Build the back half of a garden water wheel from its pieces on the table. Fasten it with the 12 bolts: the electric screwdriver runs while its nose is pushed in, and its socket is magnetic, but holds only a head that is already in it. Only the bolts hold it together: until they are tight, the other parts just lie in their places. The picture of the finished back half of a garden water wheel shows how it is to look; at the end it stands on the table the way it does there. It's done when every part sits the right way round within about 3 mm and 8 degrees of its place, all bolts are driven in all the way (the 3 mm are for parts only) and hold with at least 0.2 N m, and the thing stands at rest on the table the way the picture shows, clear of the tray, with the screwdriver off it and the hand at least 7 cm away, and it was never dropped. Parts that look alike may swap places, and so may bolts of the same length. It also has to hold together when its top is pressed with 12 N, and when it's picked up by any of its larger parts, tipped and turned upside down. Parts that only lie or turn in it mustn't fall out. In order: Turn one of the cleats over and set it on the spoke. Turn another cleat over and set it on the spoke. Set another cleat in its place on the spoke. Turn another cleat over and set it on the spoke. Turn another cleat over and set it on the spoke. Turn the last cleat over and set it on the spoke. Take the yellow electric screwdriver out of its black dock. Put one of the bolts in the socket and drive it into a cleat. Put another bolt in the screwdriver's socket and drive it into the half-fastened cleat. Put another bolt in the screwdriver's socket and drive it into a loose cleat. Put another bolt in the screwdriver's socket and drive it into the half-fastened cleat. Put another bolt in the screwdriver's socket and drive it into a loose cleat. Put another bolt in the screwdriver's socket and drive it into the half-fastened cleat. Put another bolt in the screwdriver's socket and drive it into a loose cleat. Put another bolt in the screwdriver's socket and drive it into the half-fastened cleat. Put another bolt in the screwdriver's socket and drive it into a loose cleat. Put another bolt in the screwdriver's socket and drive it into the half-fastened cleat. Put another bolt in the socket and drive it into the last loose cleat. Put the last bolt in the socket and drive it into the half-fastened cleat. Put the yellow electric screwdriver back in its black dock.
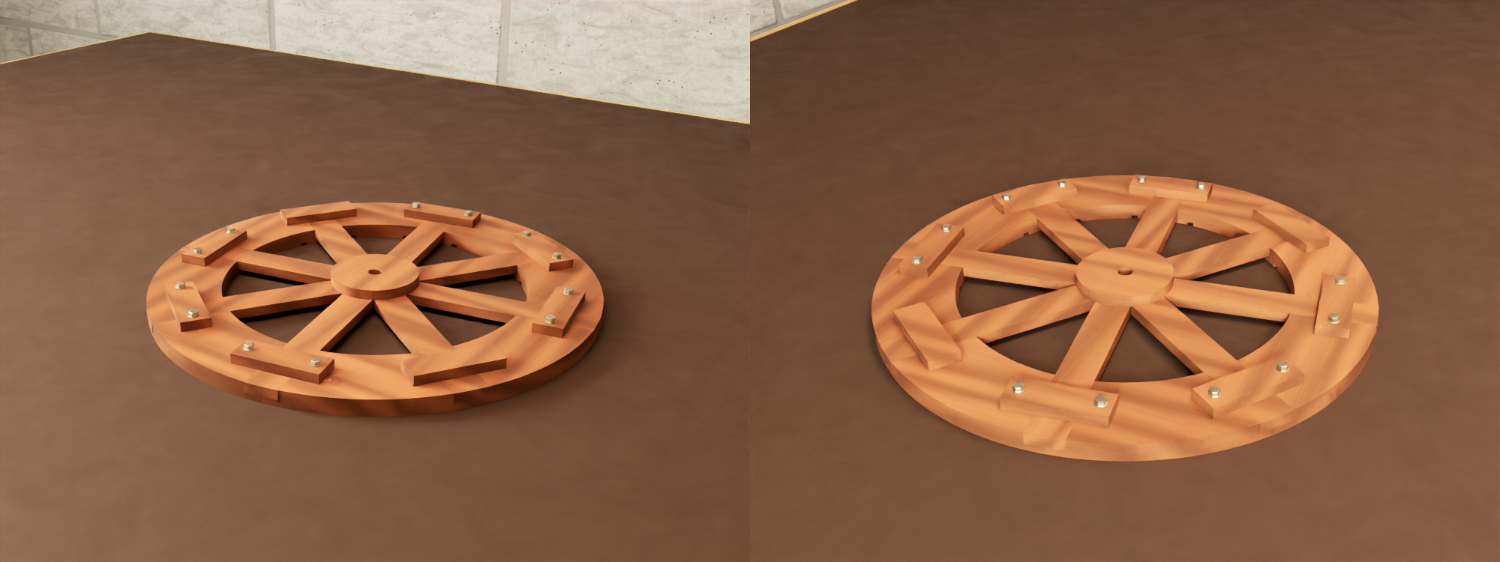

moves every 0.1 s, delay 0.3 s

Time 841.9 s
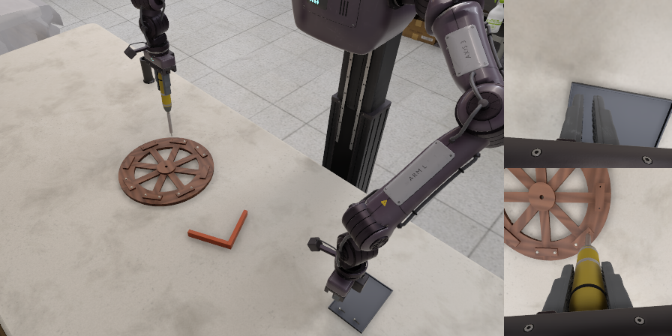C545 R429691536499600492435506576029e461588600 L553735378498600502558499581009e602613401

hold
hold
hold
hold
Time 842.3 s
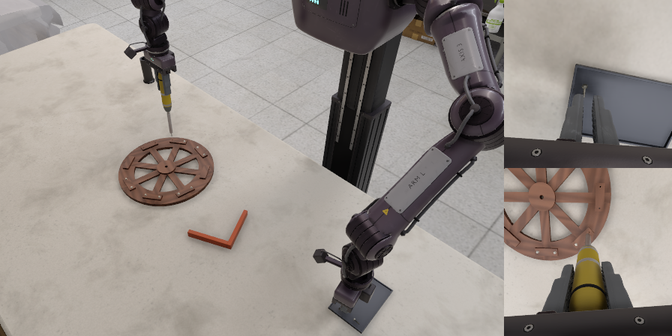C545 R429691536499600492435506576029e461588600 L555739376500600500558500581009e601615401

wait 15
R501502499501500500500 L500502500500499500500
R501506498502500500500 L500505500
R501507497502500500500 L500506500
R501506497502500500500 L501505499
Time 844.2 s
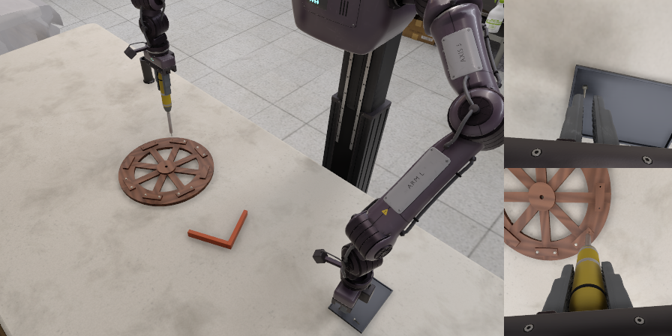C545 R429692536499600493435505576029e461588599 L555739376500600500558500582009e601615401

R501503498 L501504499
R501501498501500500500 L502504500
R500500498502500500500 L501503501
R500499497502500500500 L501502501
